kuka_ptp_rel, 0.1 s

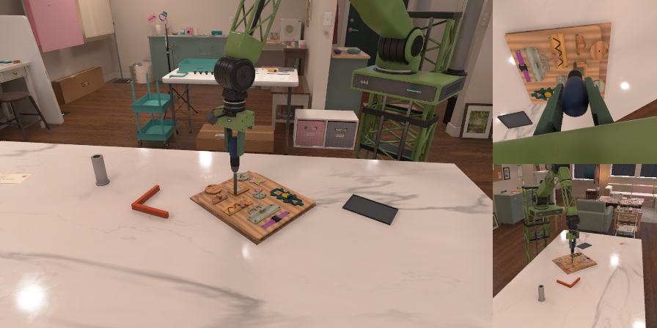R joints 7 54 100 1 26 -17, 887 -98 174, 2 0 -100, 17 -99 0, 34. Torso joints 816. Base. Camera 1478 572 593, -62 -64 -45, -72 69 0

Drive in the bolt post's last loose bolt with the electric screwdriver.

GRIP(23.7)
